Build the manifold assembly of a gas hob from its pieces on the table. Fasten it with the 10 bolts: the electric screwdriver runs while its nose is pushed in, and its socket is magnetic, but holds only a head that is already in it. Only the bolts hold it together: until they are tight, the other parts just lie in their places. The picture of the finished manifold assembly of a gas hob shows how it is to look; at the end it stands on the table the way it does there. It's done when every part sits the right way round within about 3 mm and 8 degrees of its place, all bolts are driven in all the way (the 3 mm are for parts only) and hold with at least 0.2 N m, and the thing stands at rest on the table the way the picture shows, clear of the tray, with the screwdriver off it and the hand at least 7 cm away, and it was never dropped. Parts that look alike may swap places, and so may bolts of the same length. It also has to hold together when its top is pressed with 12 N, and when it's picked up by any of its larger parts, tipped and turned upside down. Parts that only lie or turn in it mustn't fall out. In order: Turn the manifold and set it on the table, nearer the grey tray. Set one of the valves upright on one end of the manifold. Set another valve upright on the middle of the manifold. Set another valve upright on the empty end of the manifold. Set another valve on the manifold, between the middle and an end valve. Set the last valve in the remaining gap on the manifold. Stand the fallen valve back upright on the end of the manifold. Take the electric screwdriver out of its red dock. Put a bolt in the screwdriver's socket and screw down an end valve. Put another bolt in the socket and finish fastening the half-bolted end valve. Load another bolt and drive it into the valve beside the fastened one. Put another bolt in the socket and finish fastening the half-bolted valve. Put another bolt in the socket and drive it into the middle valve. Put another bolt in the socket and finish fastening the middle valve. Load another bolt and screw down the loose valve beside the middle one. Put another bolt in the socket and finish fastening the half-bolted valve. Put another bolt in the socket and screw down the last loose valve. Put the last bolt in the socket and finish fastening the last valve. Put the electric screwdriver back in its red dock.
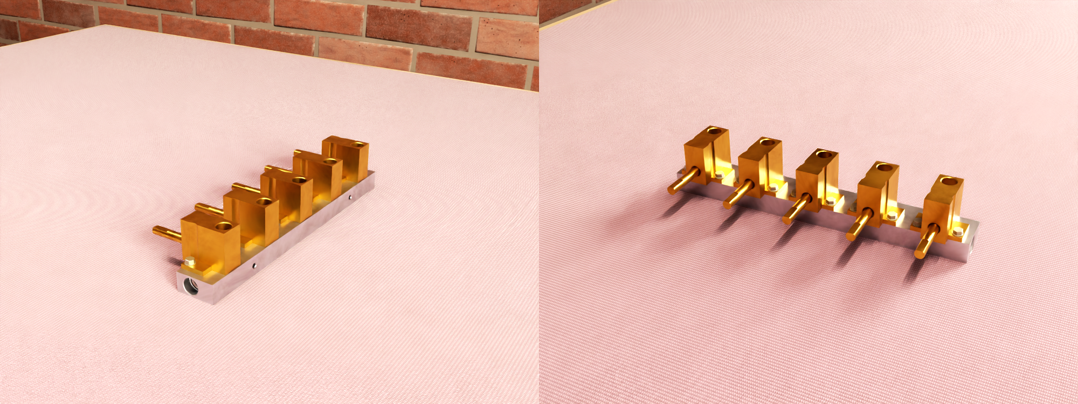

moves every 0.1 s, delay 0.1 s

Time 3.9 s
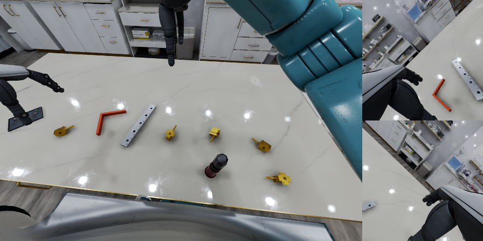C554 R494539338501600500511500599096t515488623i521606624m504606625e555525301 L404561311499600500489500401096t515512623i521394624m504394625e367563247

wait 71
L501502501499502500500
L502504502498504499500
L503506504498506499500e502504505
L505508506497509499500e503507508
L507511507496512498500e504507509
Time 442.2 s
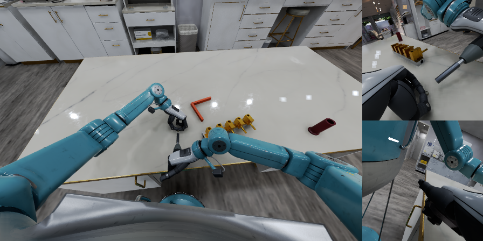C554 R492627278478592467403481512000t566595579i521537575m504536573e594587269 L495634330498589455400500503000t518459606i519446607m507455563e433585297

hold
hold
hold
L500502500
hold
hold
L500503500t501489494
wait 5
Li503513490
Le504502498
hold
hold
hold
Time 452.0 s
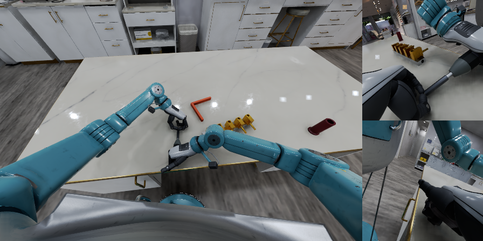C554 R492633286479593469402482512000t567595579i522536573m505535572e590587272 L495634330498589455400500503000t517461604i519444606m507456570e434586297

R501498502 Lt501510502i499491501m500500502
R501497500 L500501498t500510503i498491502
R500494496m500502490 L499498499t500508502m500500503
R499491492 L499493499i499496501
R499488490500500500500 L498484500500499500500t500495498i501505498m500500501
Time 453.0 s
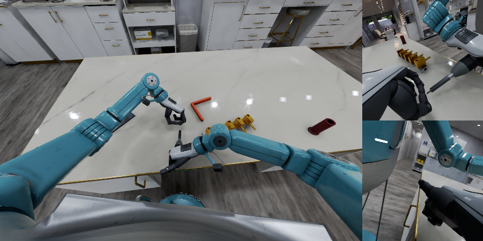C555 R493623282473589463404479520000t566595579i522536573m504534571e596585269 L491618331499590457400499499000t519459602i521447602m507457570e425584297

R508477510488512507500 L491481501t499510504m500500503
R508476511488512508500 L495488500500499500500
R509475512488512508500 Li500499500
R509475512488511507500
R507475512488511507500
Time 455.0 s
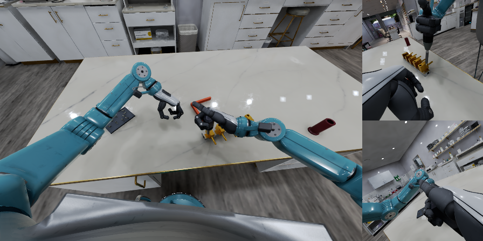C555 R507583302410522462460492591000t566595579i521535572m504533570e614581250 L488610331500591458400498495007t517469606i518437608m506457574e422582298

R501503500
hold
hold
R500500500500501499500
hold
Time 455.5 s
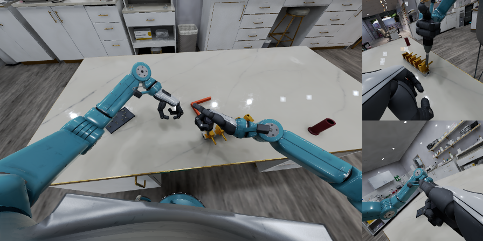C555 R507585303410522463460492591000t566595579i521535572m504533570e614581250 L488610331500591458400498495007t517469606i518437608m506457574e422582298

hold
hold
hold
hold
hold
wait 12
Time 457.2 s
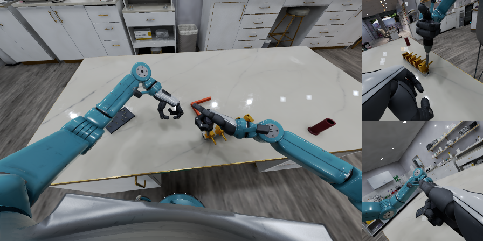C555 R507585303410522463460492592000t566595579i521535572m504533570e614581250 L488610331500591458400498495007t517469606i518437608m506457574e422582298

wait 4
Li500501500
R501501500 L493501501501500500500t500498499i500502499
R502503501500499500500 L481503503503500500500t501493497i501507497m500500498
R503505501500499501500 L466506506505499500500t501487494i502512494m500500497
R503507501500499502500 L453509508507499500500t502486493i503513493m500500497
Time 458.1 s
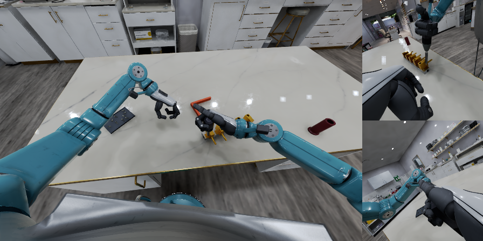C555 R508586303410521462460492591000t566595579i521535572m504533570e613582249 L480612333500593462400498495000t518463603i519444605m507457572e417583296

R502507500 L446511509508499501500t501491497i501508497m500500497
R500504499 L445511510508499501500t499507504i498492505m500500503
R499502499 L447511510508500501500t499508504i498492505
R499502498 L447511509508500500500m500500502
R499502498 L448510509508499500500m500500501
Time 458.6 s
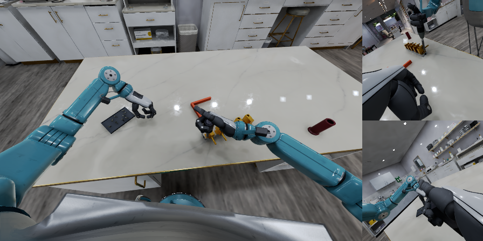C554 R508588302410520462459491591000t566595579i521535572m504533570e612584248 L452618338500597476400499494002t518465606i518440608m507457574e400581288

R499502498 L448510510508499501500
R500501500499500501500 L447510511509499501500
R501499502498500502500 L445510511509499501500
R504497505495500504500m501503490 L443511510508499501500
R509494510493500506500 L443513511508500501500
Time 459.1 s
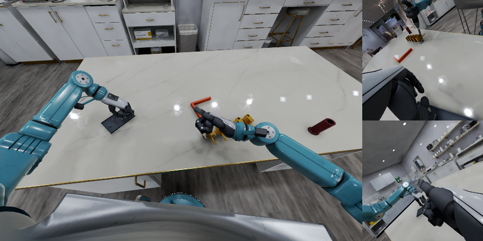C554 R508588303409516461460493591000t566595579i521534572m504533569e611585247 L423623345500600491400499491003t518466606i518439608m507457574e390578281

R512494514491500507500i501502490e497503501 L451512510507500501500
R511494515490500508500 L464508508506499501500
R510495513492500506500 L479504504504499501500
R508496510494500505500 L491501501502500501500
R505497506i501503490 L498500500
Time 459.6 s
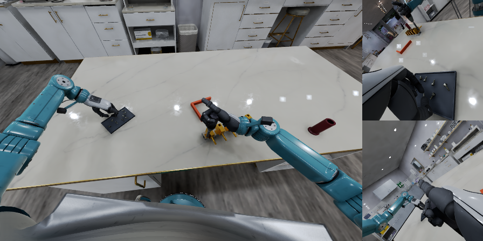C555 R514585310408499460460501592000t566595579i521534571m504532569e609587248 L407627348499600500400499491003t518466606i518439608m507457574e387575280

hold
Rm501503490
hold
hold
hold
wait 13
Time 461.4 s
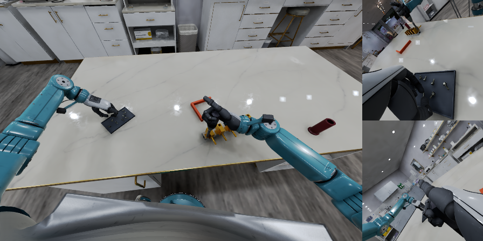C555 R514584310408498460460502592000t566595579i522534571m504532569e608588248 L407627348499600500400499491003t518466606i518439608m507457574e387575280

L500501500
R500501500 L501504499
R501502500 L501507497
R501503500 L501511496500501500500
R500503500 L501512496
R499504499 L501510497
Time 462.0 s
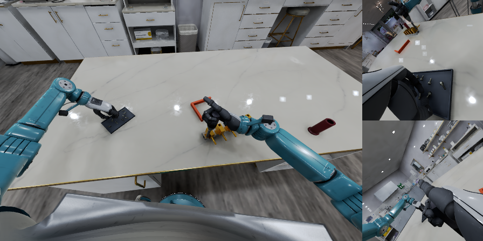C554 R514585310408498460460501592000t566595579i522534571m504532569e608588248 L407631347499600500400499492003t518466606i518439608m507457574e388577280

R500505499 L500507499
R500505499 L500505500
R500505500499500500500 L500503500
R500505500
R500506500
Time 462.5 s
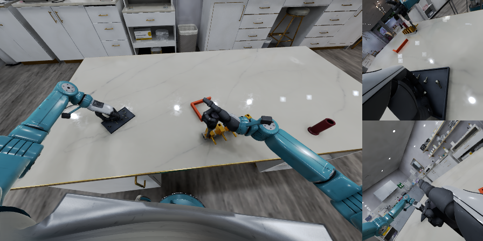C554 R514586310408499460460501592000t567595579i522534571m505532569e608588248 L407633347499600500400499492003t518466606i518439608m507457574e388577280

R500506499 Li499500500
R500506499
R500507499
R500508499
hold
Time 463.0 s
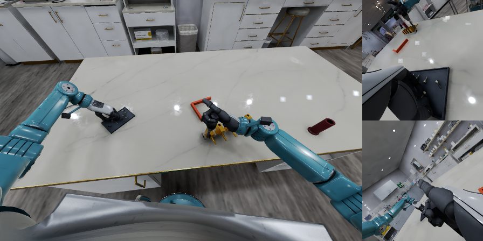C554 R514587310408500460460501592000t567594579i522534571m505532569e608588247 L407633347499600500400499492004t517467607i518439608m507457574e388578280

R501508500
hold
hold
R500507500
hold
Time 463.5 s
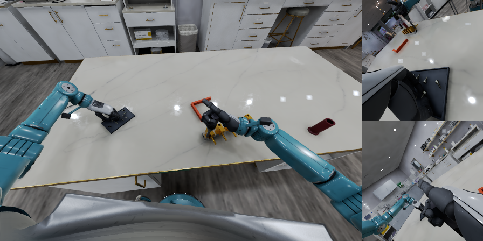C554 R514587310408501460460501592000t567594579i522534571m505532569e608588247 L407633347499600500400499492004t517467607i518439608m507457574e388577280

hold
hold
L500502500
L500503500
hold
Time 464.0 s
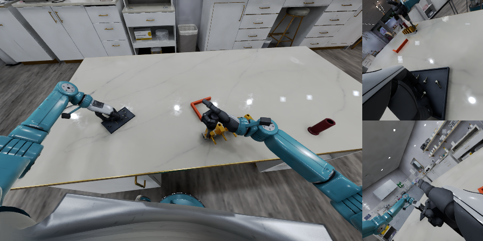C554 R514587310408500460460501592000t567594579i522534571m505532569e608588247 L407633347499600500400499492003t517467607i518440607m507457574e388578280

L500504500
Lt500497498i500502499m500500499
Lt501495498i501504499m500500497
Lt501494497i501505498
Lm500500497
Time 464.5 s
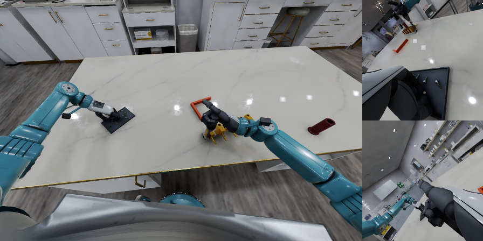C554 R514588310409500459459501591000t567594579i522533570m505531568e608589247 L407634347499600500400499492000t518463604i519443606m507457571e388578280

Ri500503490m501504490 L500503500t500497499m500500497
L500503501i500502500m500500497
L500504500m500500497
Lt500498500m500500497
Lt500497499i500502501m500500497
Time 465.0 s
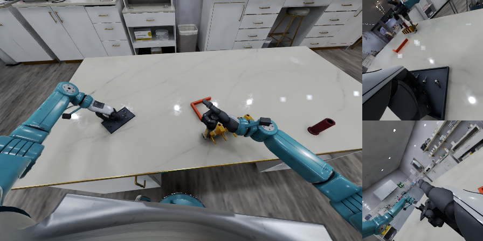C554 R514588310408500460460501592000t567594579i521533570m505531568e608589247 L407634347499600501400499492000t518461604i519445605m507457567e388578280

Lm500500497
hold
Lt500496499m500499498
hold
Li500502500m500499499
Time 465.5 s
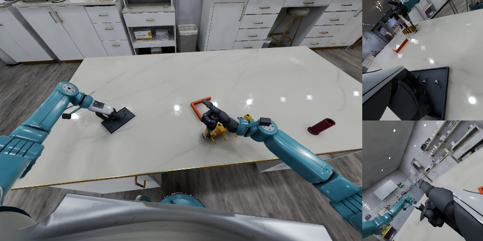C554 R514588310408500460460501592000t567594579i521533570m505531568e608589247 L407634347499600500400499492000t518460605i519445605m507456563e388578280

Lm500499499
hold
Le507507501
L500504500t501493496i501505498m500500501
L499502500t501489493i502509496
L499500500t501488493i502510496
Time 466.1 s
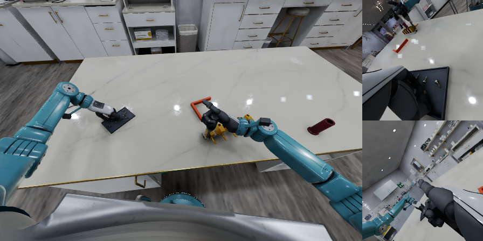C554 R514588310408500460460501592000t567594579i521533570m505531568e608589247 L407634347499600500400499492000t519459604i520445606m507455563e390579280

L500498500
L500494500
L500490500i501510494
L500488500m500500499
L501490501
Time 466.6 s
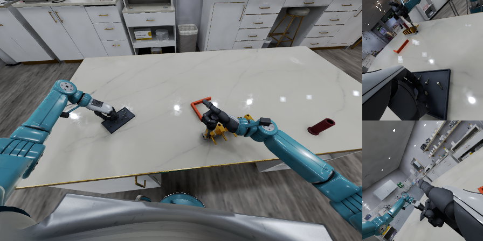C554 R514588310408500460460501592000t567594579i521533570m505531568e608589247 L407630347499600500400499492000t517459605i521446607m507455563e389579279

L501493501
hold
Lt503489493
hold
hold
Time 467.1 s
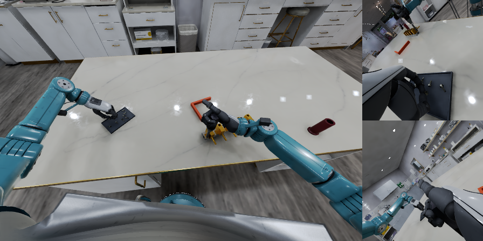C554 R514588310408500460460501592000t567594579i521533570m505531568e608589247 L407629347499600500400499492000t518459605i521446607m507455562e388578279

Li500510493
hold
hold
Li502510494
hold
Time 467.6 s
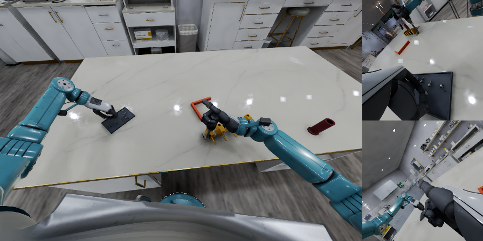C554 R514588310408500460460501592000t567594579i521533570m505531568e608589247 L408629347499600500400499492000t518459605i519446607m507455562e388578279

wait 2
L502499500
R501503500 L507498499499500500500
R500501499499500501500 L515495498497501500500
R500497499499500500500 L526492497496501499500
R499492499500500500500 L536489496495501499500
R499486498500500500500e507493503 L543488494493502500500
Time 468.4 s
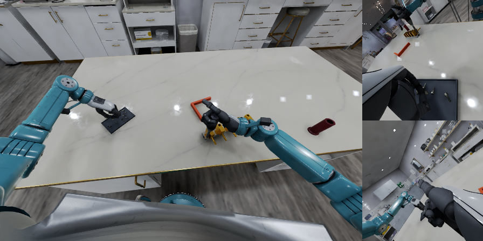C555 R514587309409501460460501591000t567595579i521533570m505531568e608588247 L416626345500600496400499493000t518459605i519446607m507455562e390579280

R499480496502499499500 L547488493492502500500
R498483494504498497500 L549491491492502499500
R493490490506496496500 L550493491492502499500
R488501486508494494500 L549496492492502499500
R485510483511491492500 L549498493492501499500
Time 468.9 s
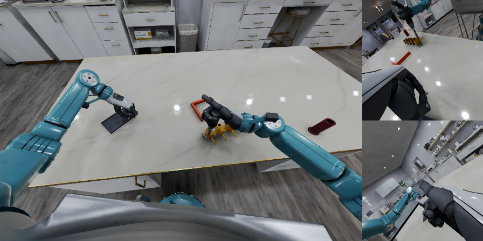C554 R511580305411506456456497590000t566595579i521533570m505531568e611584250 L441621340499598482400499497000t518459605i519446607m507455562e400583285

R483516481513490491500 L550501493492501499500
R483518481514490491500 L551503492492502499500
R483518481514490491500 L551505492492502499500
R484519482514490491500e494499511 L551508493493502500500
R486521483514490491500 L549511495493502500500
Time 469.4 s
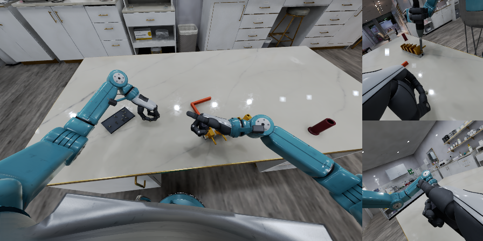C555 R503590295422530445439485578000t566595579i521533570m505531568e607585255 L467622336499595468400499500000t518459605i519446607m507455562e416586292

R489522483514489491500 L546514494493501499500
R490520484515489492500 L543516492493501499500
R490518484515489492500 L539517491494501499500
R490518485514490492500 L532516491496501500500
R490519485514490492500 L523513494497501500500
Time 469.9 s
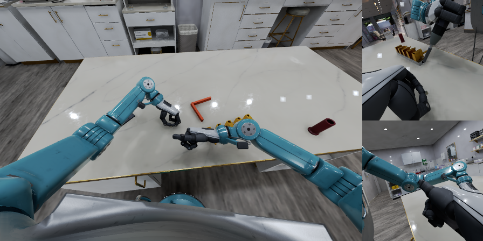C555 R497602286439555442423477560000t566595579i521533570m505531568e603587259 L490629331499590456400500503000t518459605i519446607m507455562e432587295

R490519485515489492500 L513510497
R491517486515489492500 L506507499
R492516488514490493500 L501505500
R493516491514489493500 L500503500
R495516492515489493500e492497513
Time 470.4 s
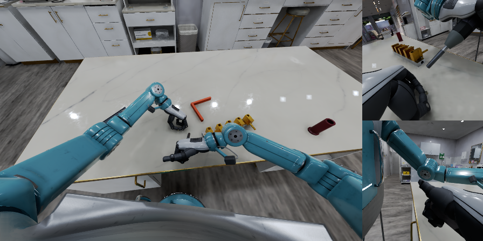C554 R493613279458575448411476538000t566595579i521533570m505531568e598587264 L495634330498589455400500503000t518459605i519446607m507455562e436588295

R496516493515490493500
R497515494514490493500
R497515496512491494500
R497516501509493495500
R498515504507495497500
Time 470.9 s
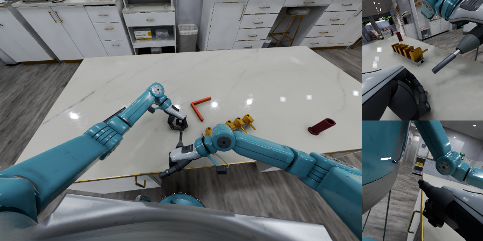C555 R492622277476589461403481516000t566595579i521533570m505531568e594587269 L495634330498589455400500503000t518459605i519446607m507455562e436588295

R499512506
R500509507
R500506505
R500503503
hold
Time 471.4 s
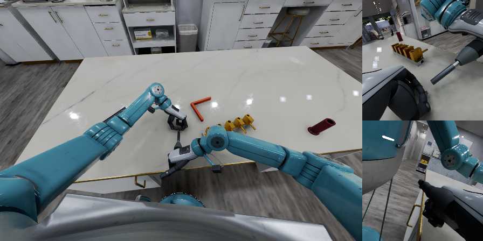C555 R492628280479591464402482512000t566595579i521533570m505531568e592588270 L495634330498589455400500503000t518459605i519446607m507455562e436588295

Li502510493
hold
hold
hold
hold
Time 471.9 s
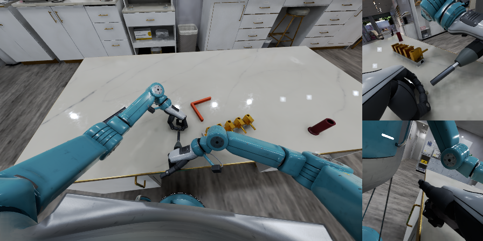C555 R492628280479591464402482512000t566595579i521533570m505531568e592588270 L495634330498589455400500503000t518459605i520446607m507455562e436588295

Lt503489494
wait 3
Li501511493
hold
hold
R500499500502500500500
R500500501
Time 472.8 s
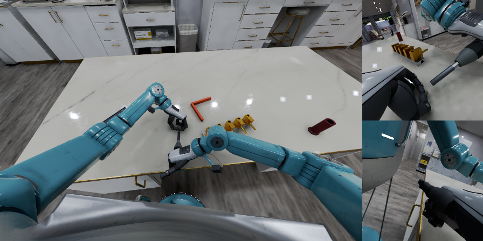C555 R492628280479591464402482512000t566595579i521533570m505531568e592588270 L495634330498589455400500503000t518459605i520446607m507455562e436588295

R500502502
R499503503
R498504504
R498504504
R499504504
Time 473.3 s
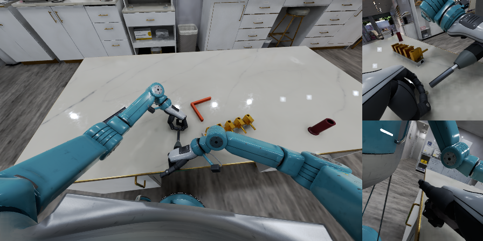C555 R491630281479591465402482512000t566595579i521533570m505531568e591588270 L495634330498589455400500503000t518459605i520446607m507455562e436588295

R499504504 L500499500
R498503504
R499503505
R500502505
R501502505
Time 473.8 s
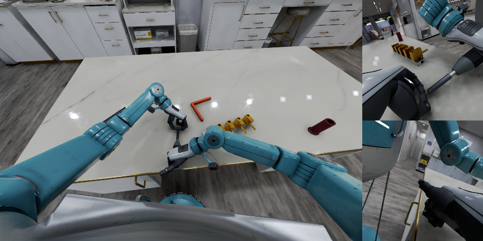C555 R491632283479591465402482512000t566595579i521533570m505531568e589589270 L495634330498589455400500503000t518459605i520446607m507455562e436588295

R501502506
R501503506
R501503507
R501502507
R501501506
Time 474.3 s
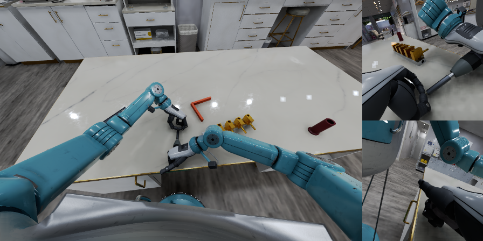C555 R491634285479592466402481511000t567595579i521533570m505531568e589589270 L495634331499589455400500503000t518459605i520446607m507455562e436587295

hold
Rm500504490
L500500497
hold
hold
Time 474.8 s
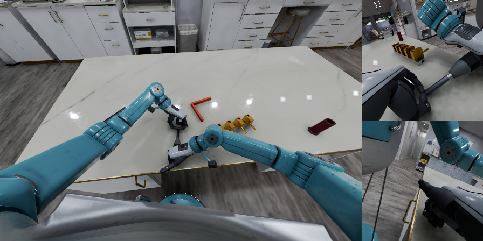C555 R491634286479592467402481511000t567595579i521532570m504531567e589589270 L495634330498589455400500503000t518459605i520446607m507455562e436587295

L501500498t504489493
Rm501504490
hold
hold
hold
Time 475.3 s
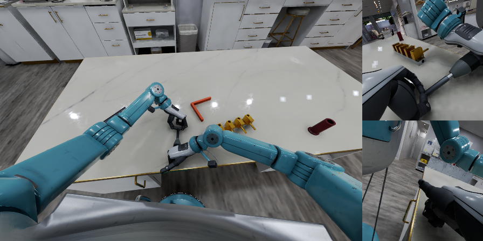C555 R491634286479592466402482511000t567595579i521532570m505531567e589589270 L495634331498589455400500503000t518459605i520446607m507455562e436587296

hold
hold
hold
hold
hold
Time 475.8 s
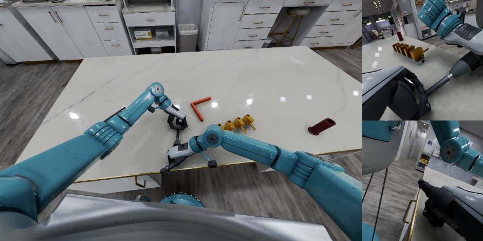C555 R491634286479592466402482511000t567595579i521532570m505531567e589589270 L495634331498589455400500503000t518459605i520446607m507455562e436587296

hold
hold
hold
hold
hold
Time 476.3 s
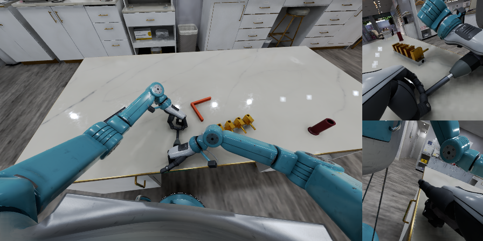C555 R491634286479592466402481511000t567595579i521532570m505531567e589589271 L495634331498589455400500503000t518460606i520447607m507455562e436587296

hold
hold
hold
Li501510493
hold
